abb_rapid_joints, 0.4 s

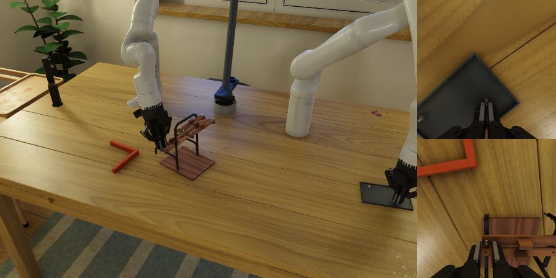R joints 43 32 23 113 -39 35 -100, 440 -84 93, 6 20 -98, -95 30 0, 14. L joints 106 -48 147 102 38 42 -124, 363 693 28, 0 0 -100, 58 82 0, 2. Camera 1344 449 814, -77 -30 -57, -36 93 -1
T_ROB_R: MoveAbsJ [43.1,32.0,23.0,112.9,-38.8,35.2,-100.1], vmax, fine, tool0;
T_ROB_R: g_MoveTo 14.1;
T_ROB_L: MoveAbsJ [106.3,-48.2,147.3,101.8,37.6,41.5,-124.4], vmax, fine, tool0;
T_ROB_L: g_MoveTo 2.0;

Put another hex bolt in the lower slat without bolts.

T_ROB_R: MoveAbsJ [44.9,29.1,25.3,112.2,-35.8,38.5,-103.1], vmax, fine, tool0;
T_ROB_L: MoveAbsJ [104.2,-46.1,143.9,101.3,36.1,45.3,-120.2], vmax, fine, tool0;
T_ROB_L: g_MoveTo 1.4;
